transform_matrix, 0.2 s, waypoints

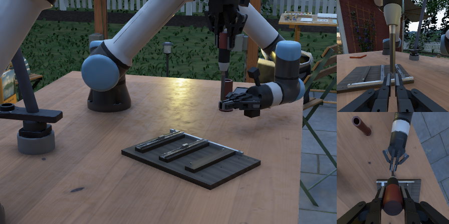R 481 215 1048, 1 2 -100, 87 -50 0, 31. L 494 231 857, -65 -76 0, -76 65 0, 8. Camera 687 -1263 1324, -23 92 -31, 97 24 0
right matrix: 0.496 0.868 0.013 0.481 0.868 -0.497 0.016 0.215 0.020 0.003 -1.000 1.048; gripper: 0.031
left matrix: 0.003 -0.762 -0.647 0.494 -0.001 0.647 -0.762 0.231 1.000 0.003 0.001 0.857; gripper: 0.008

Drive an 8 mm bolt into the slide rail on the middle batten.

right matrix: 0.496 0.868 0.013 0.481 0.868 -0.497 0.017 0.215 0.021 0.003 -1.000 1.059; gripper: 0.010
left gripper: 0.009
